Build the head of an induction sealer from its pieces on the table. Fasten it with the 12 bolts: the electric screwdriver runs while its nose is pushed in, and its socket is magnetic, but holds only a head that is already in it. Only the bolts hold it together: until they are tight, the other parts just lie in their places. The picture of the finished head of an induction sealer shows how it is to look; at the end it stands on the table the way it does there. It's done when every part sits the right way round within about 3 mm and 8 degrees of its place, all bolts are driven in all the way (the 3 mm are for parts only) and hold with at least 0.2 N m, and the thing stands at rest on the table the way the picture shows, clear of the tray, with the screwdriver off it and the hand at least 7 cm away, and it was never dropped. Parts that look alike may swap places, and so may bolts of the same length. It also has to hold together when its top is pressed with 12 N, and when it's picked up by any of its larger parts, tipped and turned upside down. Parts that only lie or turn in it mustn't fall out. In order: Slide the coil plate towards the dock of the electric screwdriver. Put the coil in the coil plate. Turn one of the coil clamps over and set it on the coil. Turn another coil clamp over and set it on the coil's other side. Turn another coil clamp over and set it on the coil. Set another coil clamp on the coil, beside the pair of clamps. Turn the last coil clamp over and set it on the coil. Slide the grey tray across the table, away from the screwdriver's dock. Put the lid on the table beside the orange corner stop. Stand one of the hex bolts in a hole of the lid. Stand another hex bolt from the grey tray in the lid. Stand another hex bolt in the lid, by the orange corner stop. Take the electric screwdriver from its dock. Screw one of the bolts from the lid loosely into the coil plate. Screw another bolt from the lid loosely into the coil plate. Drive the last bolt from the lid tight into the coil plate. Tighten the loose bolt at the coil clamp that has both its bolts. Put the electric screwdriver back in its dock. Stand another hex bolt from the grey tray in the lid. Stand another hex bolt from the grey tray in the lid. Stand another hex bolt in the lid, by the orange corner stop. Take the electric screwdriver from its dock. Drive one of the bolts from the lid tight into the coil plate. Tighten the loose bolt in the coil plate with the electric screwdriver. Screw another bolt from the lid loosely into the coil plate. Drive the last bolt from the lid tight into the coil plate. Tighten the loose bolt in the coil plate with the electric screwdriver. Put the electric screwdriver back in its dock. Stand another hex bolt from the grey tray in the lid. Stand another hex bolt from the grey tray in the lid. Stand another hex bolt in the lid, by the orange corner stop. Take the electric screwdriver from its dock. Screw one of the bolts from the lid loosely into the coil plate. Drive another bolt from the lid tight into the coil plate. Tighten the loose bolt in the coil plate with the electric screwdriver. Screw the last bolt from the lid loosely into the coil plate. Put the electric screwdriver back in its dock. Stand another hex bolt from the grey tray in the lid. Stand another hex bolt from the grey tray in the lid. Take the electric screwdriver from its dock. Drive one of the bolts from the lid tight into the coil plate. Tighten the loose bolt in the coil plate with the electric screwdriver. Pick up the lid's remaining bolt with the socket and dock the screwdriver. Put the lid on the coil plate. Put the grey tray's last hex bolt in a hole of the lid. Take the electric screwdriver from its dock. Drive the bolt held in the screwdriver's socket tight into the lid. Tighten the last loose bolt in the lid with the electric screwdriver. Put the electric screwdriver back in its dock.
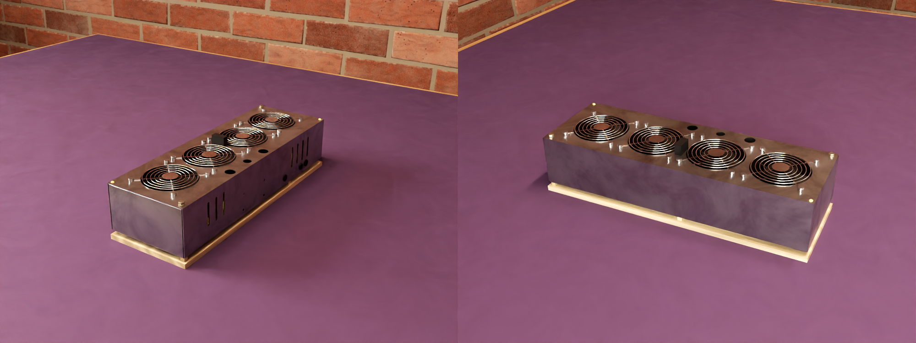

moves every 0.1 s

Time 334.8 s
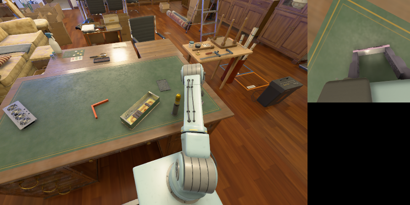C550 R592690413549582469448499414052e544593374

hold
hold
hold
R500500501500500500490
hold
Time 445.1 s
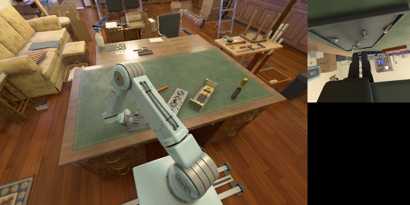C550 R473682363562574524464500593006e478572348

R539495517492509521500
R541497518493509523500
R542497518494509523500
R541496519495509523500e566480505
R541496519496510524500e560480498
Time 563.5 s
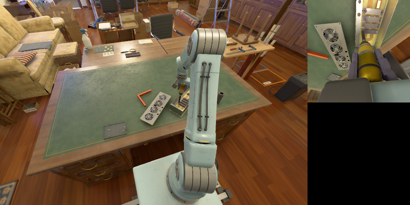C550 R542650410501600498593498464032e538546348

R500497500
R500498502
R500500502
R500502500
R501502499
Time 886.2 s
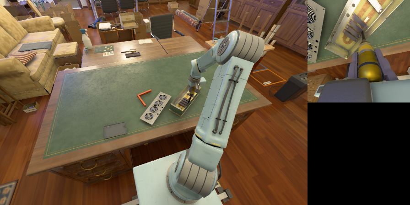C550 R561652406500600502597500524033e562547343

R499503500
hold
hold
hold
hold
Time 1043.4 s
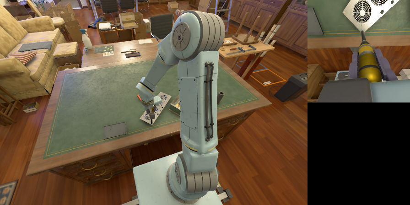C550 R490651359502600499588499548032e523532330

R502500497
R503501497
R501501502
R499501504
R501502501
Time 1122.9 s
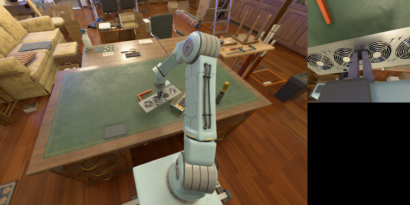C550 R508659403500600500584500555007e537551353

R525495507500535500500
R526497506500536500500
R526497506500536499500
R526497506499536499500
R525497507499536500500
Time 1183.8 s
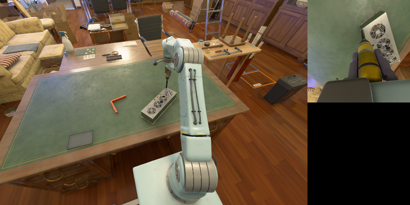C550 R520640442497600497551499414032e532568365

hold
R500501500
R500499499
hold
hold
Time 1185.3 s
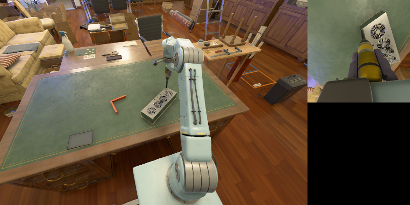C550 R520640442497600497551499414032e532568365

hold
R500501500
R500498500
R500497499
R500498499
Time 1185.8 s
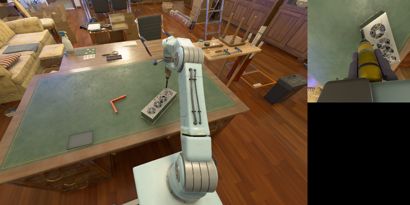C550 R520639441497600498551499414032e532567364

R500497500
hold
hold
hold
hold
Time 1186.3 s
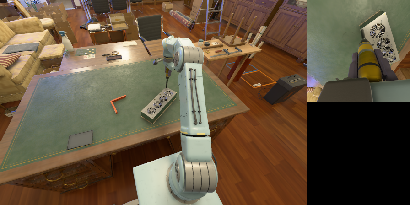C550 R520639442497600498550499414032e532567364

hold
hold
hold
hold
hold
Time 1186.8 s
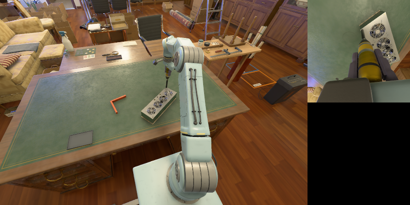C550 R520639442497600498550499414032e532567364

hold
hold
hold
hold
hold
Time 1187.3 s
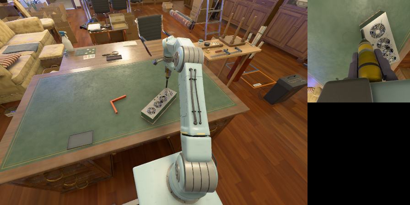C550 R520639442497600498550499414032e532567364

hold
hold
hold
hold
hold
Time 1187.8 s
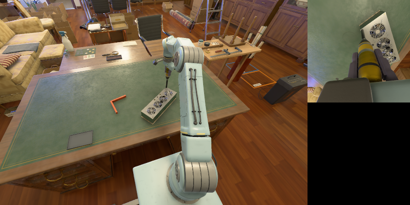C550 R520639442497600498550499414032e532567364

hold
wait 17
R500498500
R501495499500499500500
R501492497500498501500
R500489490501493504500
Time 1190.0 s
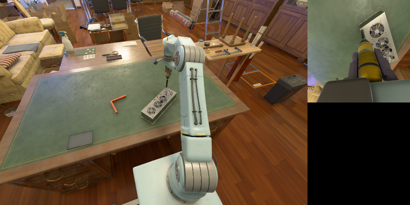C550 R520637440496600498553500415033e532566363

R499488482503486508500
R498491473504479512500
R496496466504475515500
R494500461503472517500
R493502458501472518500
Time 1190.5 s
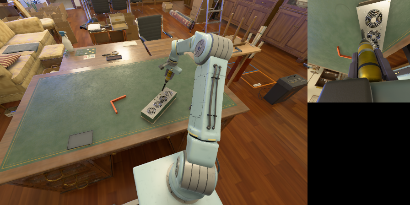C550 R518634424470595497581523446032e547553353

R494504458498472517500e538499490
R495505457496472517500
R495505456494473517500
R495505454492473516500
R495504457490475514500
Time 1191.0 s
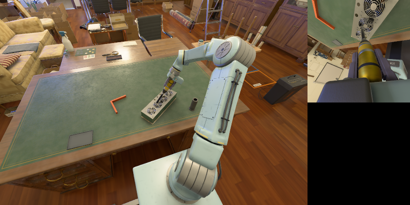C550 R515637400451581468587547485032e564555349

R496503459489477513500
R497504469491482509500
R498506478494488505500
R498506488497494503500
R498505494
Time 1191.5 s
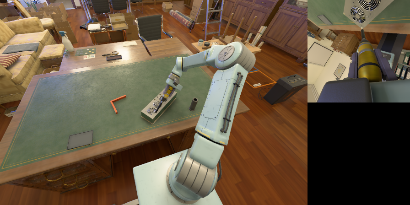C550 R514640387451570447582557500032e569560352

R499502498499500500500
hold
hold
hold
R500500500
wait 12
R499499501500499499500
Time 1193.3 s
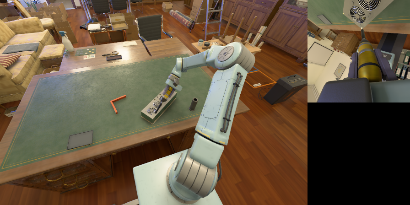C550 R513640387452570447582557499032e569560352

R496499503499498498500
R493499504497496497500
R492500504497496497500
R493500504498496497500
R494501504498496497500
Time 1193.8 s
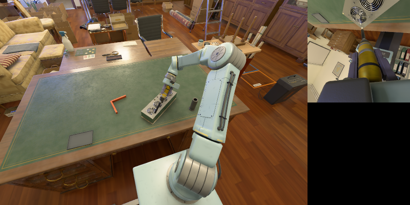C550 R510640389458570442585552502032e563562356

R495501504498497498500
hold
hold
hold
hold
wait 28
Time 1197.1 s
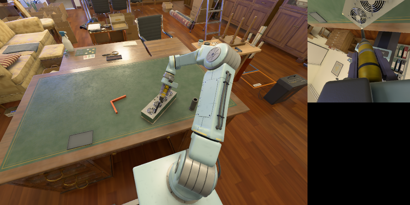C550 R509641390461570440586551504032e561564357

R499499500499500499500
R497499501498498499500
R496500503498497498500
R497500503
hold
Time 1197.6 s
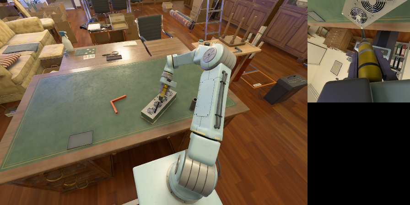C550 R508641390465569437587549505032e559565359

hold
R500500500
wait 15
R500500499
R499503497
R498506494
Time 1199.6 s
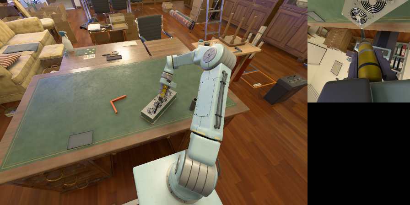C550 R507642390464569437587549505032e559565359

R497506494
R497505495e503503501
R497504496
R498503497
R498501498
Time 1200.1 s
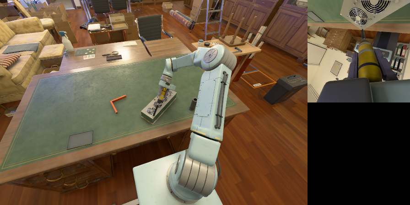C550 R506644387465569437587549505032e560566359

hold
R500500500
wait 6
R499501499
R498503497
R497503497
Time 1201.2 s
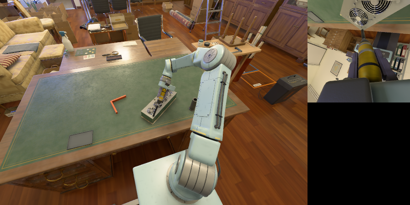C550 R505645386465569437587549505032e559566359

R497502498
R497502498
hold
R498502498
R498501498
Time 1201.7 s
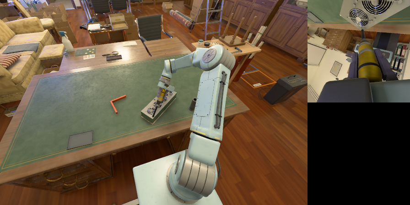C550 R504646386465570437587548505032e558566360

R499500499
R500498500
hold
hold
hold
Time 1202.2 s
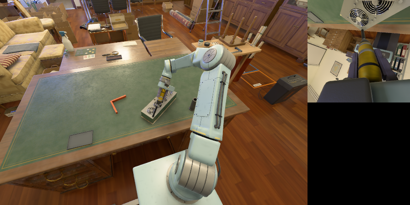C550 R505646386465570438587549505032e559566359

hold
hold
R500499500499500501500
hold
hold
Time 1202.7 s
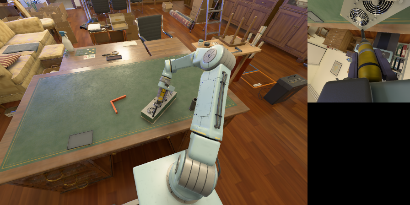C550 R505646386465569437587549505032e559566360

hold
hold
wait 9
R500498500
hold
R501498501
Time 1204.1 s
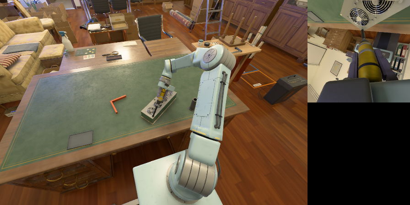C550 R505646386465569437587549505032e559566359

hold
R500498501
R500498501
R501498501
R502498502
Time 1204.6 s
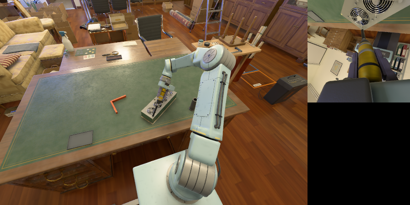C550 R505645387464569437587550505032e559566359

R502497502
R501496502
R502496502
R501495500502500498500
R499493497505500497500
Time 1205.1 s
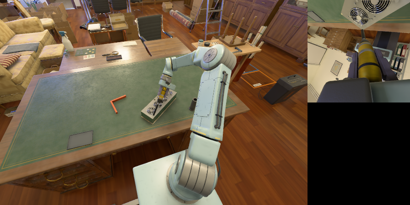C550 R506643387465570438587549505032e559565359

R494489490509500494500
R492485485513500491500
R488483479518501489500
R485482475521501487500
R482483473521501486500
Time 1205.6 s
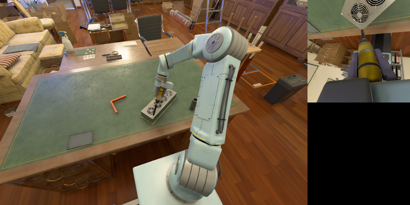C550 R501637380476587457593533515032e550544343

R481486473521501486500
R483491474520501487500
R484494476517500489500
R488497483512500492500
R493499489508500495500
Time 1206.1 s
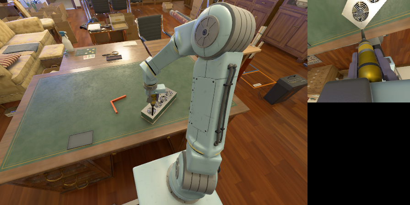C550 R492632366499600494598503520032e534527323

R497500495504500497500
hold
R500499500
hold
hold
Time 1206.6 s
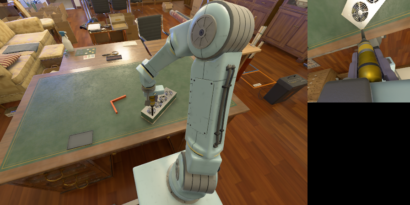C550 R491632364501600497598499520032e531526320

hold
hold
hold
hold
hold
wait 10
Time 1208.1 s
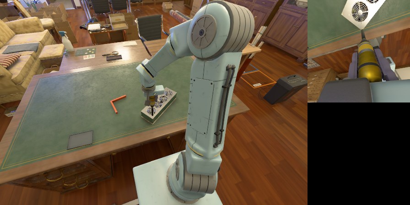C550 R491632364501600497598499520032e531526320

hold
hold
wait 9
R500500500
R499504499
R498507499
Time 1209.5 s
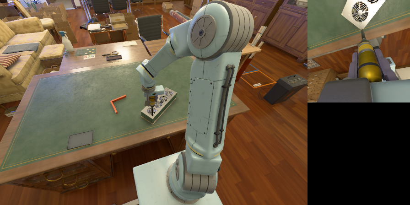C550 R491633364501600497598499520032e531527321

R498507500
R500505500
R500503500
R500502500
R500502500
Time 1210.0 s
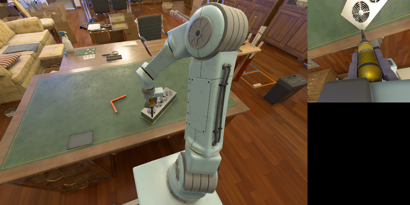C550 R491636364501600497598499521032e531528323

R500502500
R500502500
hold
R501501500
hold
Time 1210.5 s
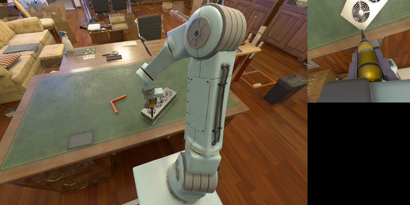C550 R491637364501600497598499521032e530528324

hold
hold
hold
hold
hold
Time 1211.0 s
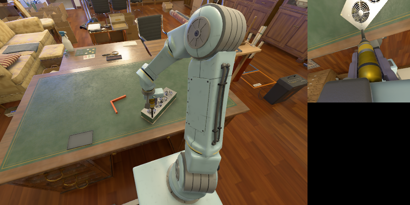C550 R491637364501600497598499520032e530528324

R500498500
R500497500
R501497500
hold
R500500500
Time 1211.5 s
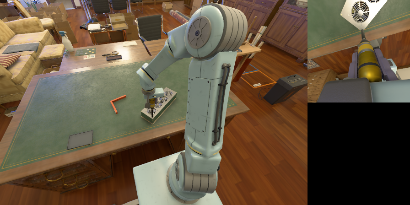C550 R491637364501600497598499520032e531528324

R499502500
hold
hold
hold
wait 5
R500500499
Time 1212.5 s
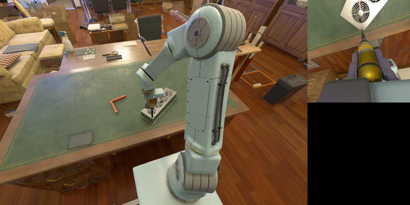C550 R491637364501600497598499520032e530528324

hold
R500501499
R501502499
R501503499
R500502499
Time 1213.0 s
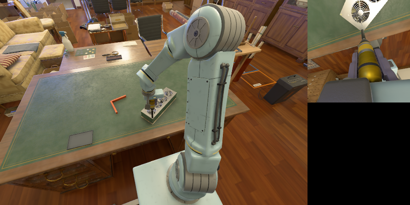C550 R491638364501600498598499521032e530528324

R500503500
R500504500
R501504500
hold
hold
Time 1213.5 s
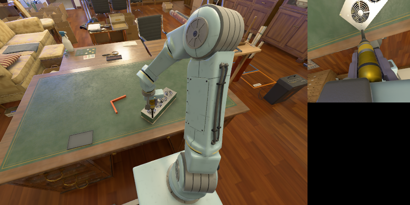C550 R491639364502600498598499521032e530529325

hold
hold
hold
hold
hold
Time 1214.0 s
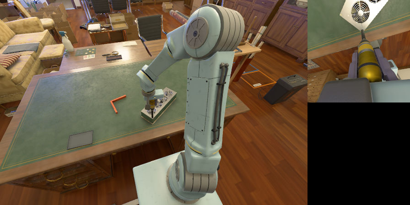C550 R491639364501600498598499521032e530528325

hold
hold
hold
hold
hold
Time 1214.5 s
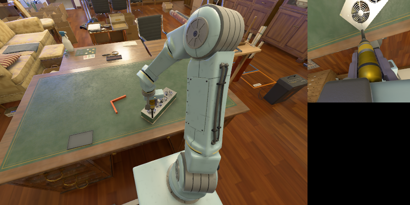C550 R491639364501600498598499521032e530528325

hold
hold
R500502499
R500502498
hold
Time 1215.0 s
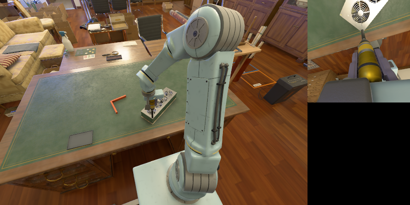C550 R491639364501600498598499521032e530528325

hold
hold
R500502498
hold
hold
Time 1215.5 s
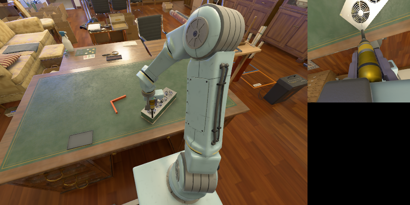C550 R491639364501600499598499521032e530528324

R501503498
hold
R501502499
hold
R500503499
